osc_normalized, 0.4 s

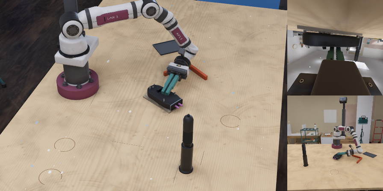R 368 -1 51, -19 -95 -23, 98 -20 0, 6. Camera 686 -1460 1160, -21 77 -60, 96 26 -1

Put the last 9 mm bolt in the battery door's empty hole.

[-0.001, 0.003, 0.000, 0.000, 0.000, 0.000, 0.47]
